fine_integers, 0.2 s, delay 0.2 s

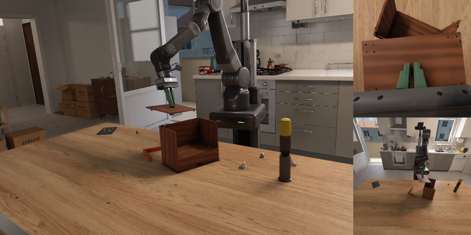R 521 -164 255, 14 27 -95, 99 -10 12, 7. Base. Camera 1688 466 503, -86 -45 -23, -45 89 -7
52100,-16395,25496,-22176,-20327,-4426,701,0,0,0

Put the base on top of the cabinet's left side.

52535,-11585,24743,-24240,-16515,-5163,36,-1,1,0
